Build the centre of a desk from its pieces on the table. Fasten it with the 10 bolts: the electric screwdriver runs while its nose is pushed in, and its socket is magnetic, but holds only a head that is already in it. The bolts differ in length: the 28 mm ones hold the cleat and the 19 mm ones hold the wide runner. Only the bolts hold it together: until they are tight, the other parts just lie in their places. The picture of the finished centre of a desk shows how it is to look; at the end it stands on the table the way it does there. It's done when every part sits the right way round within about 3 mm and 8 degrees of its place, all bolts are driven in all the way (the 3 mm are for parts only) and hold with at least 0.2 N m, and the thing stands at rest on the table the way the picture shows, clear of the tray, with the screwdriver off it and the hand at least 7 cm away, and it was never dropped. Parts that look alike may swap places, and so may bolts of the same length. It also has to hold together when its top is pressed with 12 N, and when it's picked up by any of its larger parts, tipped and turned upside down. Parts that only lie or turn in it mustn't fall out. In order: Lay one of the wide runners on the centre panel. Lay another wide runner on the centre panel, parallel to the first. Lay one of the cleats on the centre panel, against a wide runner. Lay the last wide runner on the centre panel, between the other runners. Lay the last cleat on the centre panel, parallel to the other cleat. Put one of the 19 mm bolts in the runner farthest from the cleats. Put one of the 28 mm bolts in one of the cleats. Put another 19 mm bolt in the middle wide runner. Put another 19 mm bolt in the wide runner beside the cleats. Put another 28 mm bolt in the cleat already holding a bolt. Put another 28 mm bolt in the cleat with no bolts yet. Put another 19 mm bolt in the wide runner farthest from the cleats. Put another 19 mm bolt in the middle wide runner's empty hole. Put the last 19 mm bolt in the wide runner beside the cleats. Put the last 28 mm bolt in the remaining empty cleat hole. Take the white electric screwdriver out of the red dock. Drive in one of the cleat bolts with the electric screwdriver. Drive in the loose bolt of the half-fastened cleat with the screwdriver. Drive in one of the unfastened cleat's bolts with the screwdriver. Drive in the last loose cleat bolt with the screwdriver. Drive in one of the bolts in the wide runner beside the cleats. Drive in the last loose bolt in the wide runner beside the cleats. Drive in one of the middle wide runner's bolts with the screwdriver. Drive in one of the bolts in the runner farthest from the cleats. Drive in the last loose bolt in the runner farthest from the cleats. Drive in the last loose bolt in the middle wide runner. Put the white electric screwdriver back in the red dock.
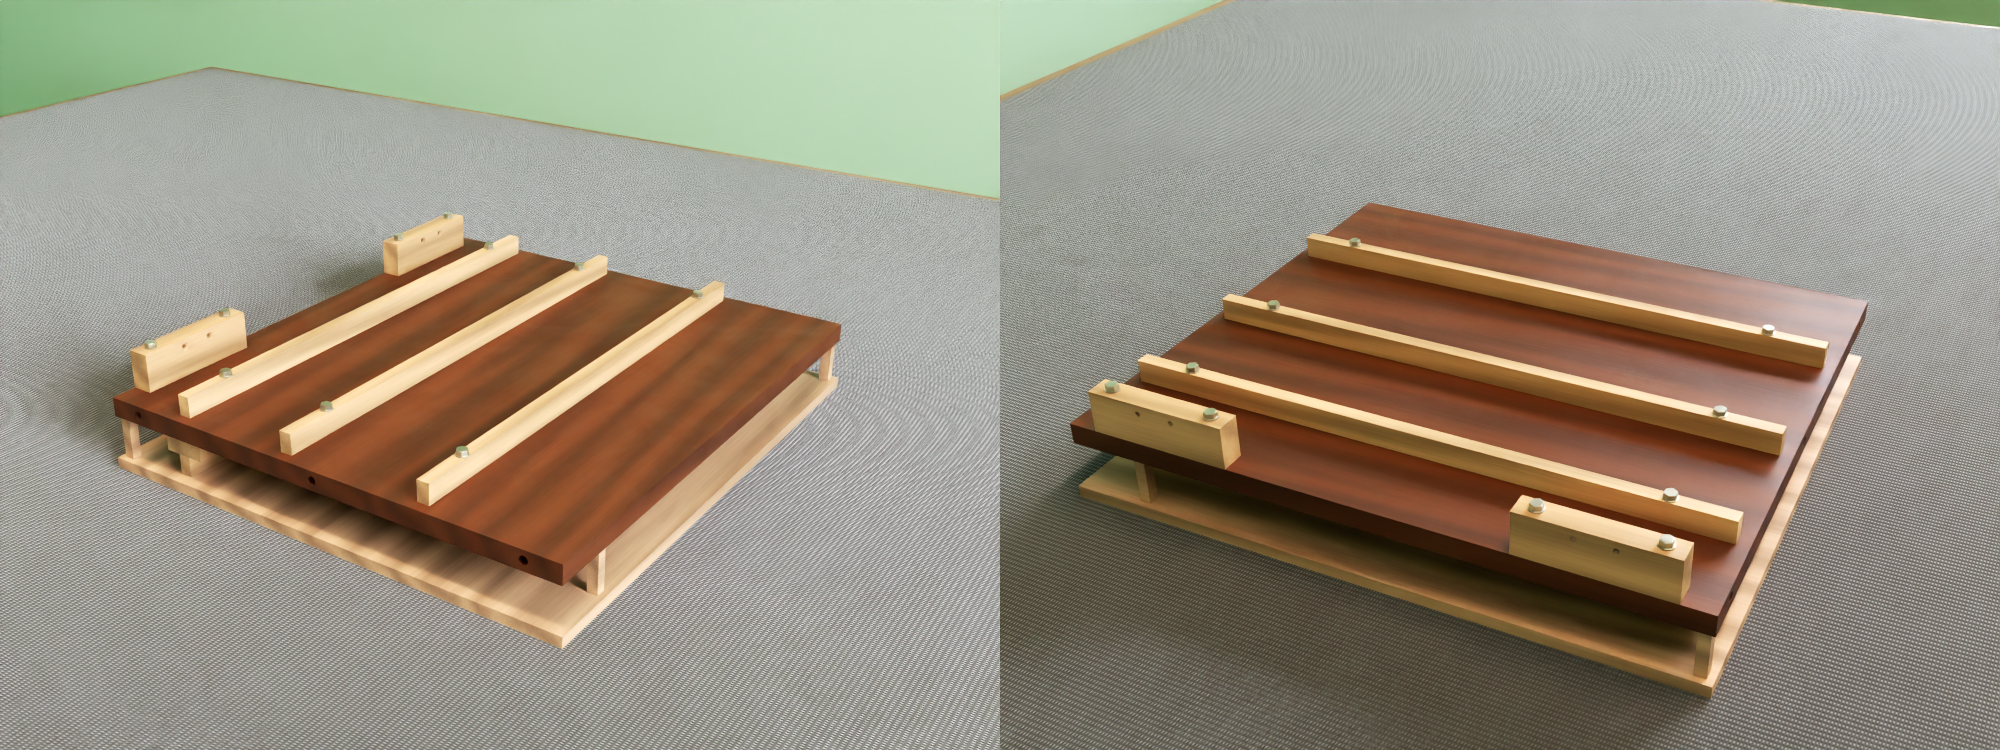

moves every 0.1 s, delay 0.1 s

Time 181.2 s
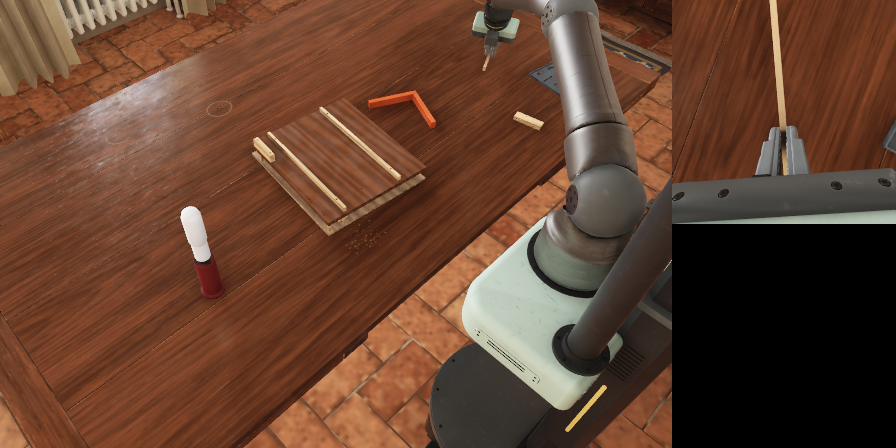C550 R615732599513594532592501461006e615645496

R500497500
hold
hold
hold
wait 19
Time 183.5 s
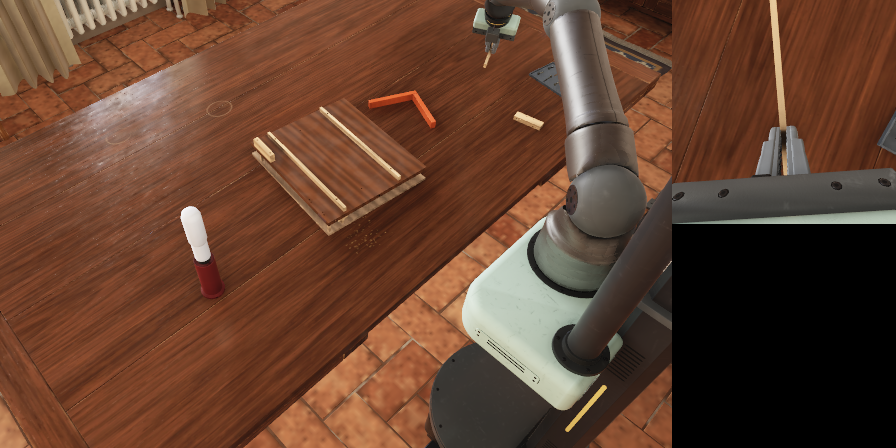C550 R615731599513594532592501461006e615644496

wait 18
R498498498500499499500
R495494493499498499500
R490488487499497500500
R484482481499496501500
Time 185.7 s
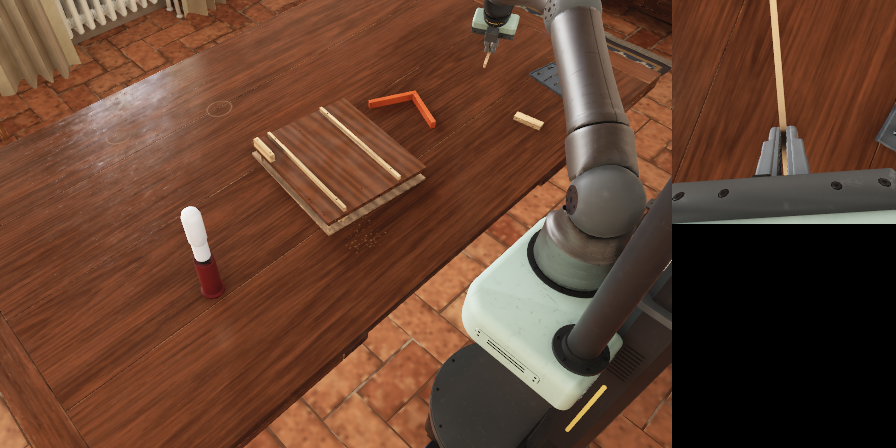C550 R614729597513594532593500463006e615641495

R480478476499494500500
R477477470499493500500
R474480466499492500500
R471486463498491500500
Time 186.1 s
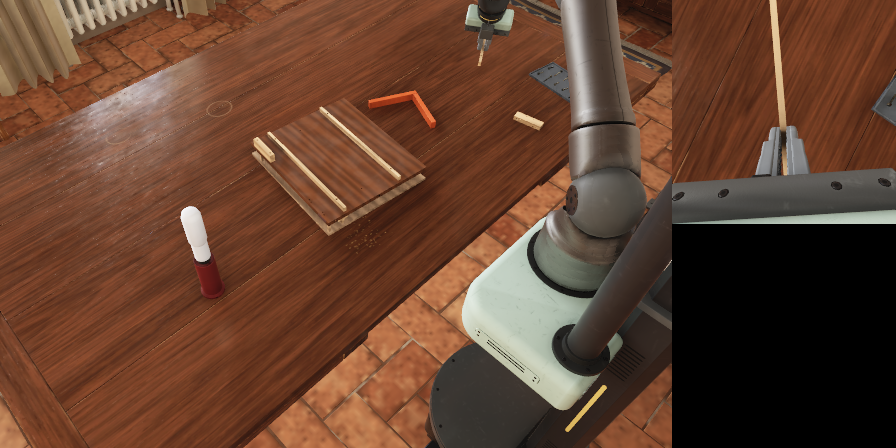C550 R604719586509594533596500472006e613625489

R468492461498491500500
R467495460499491501500e494473481
R467496460499491501500
R469496462498491500500
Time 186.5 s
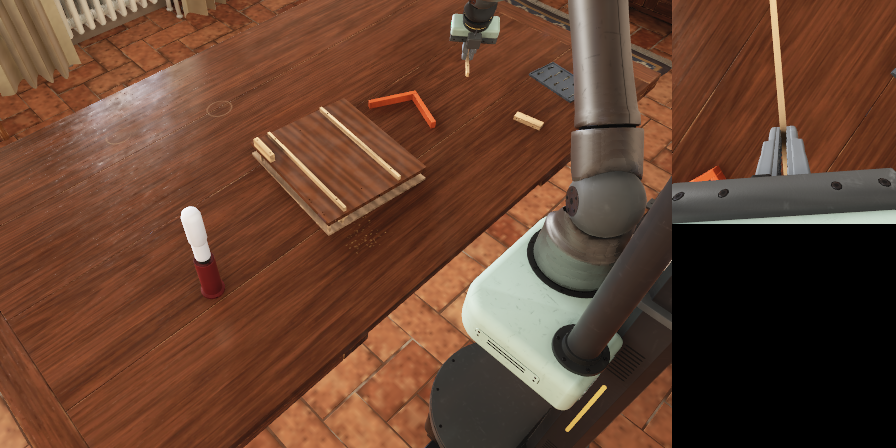C550 R590716568504595532599500486006e609610479

R467497463498491500500
R466498462499491500500
R465499461500491500500
R466499461500491500500
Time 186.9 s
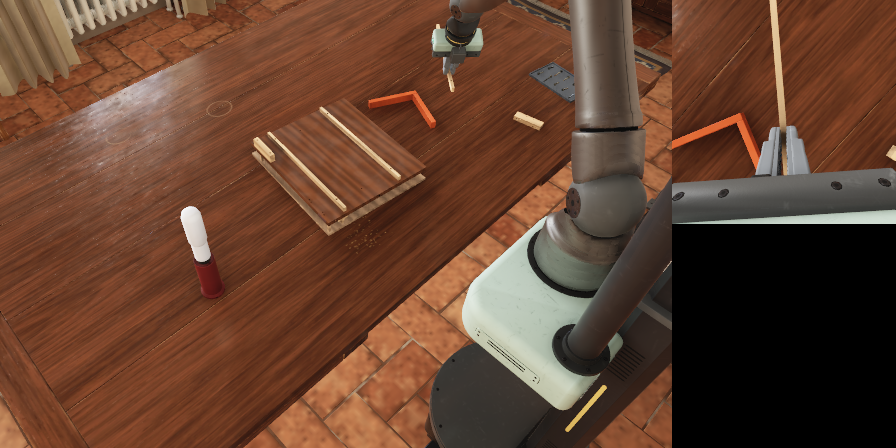C550 R574715551500595531600500500006e604602471

R468499461499490501500e492487485
R469498461499490501500
R470498462500491500500
R468499461500491500500
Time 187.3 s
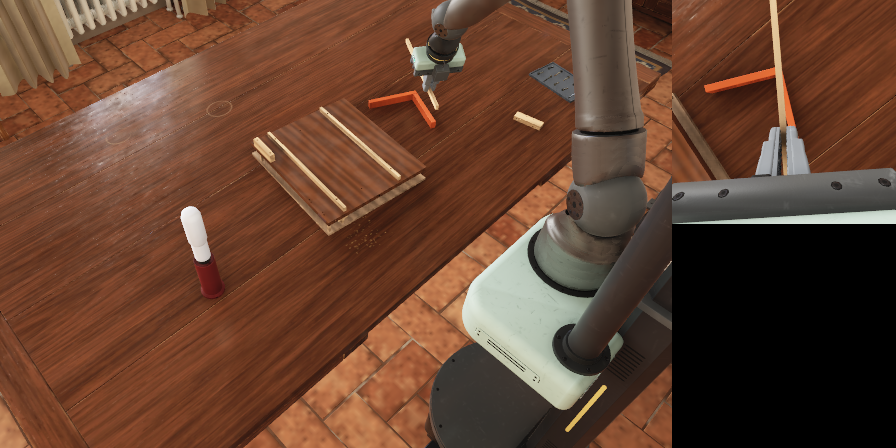C550 R558714532494595531599500517006e597594461

R468500461500491500500
R469500462500491500500e490493486
R469499463500491500500
R469499463500491501500
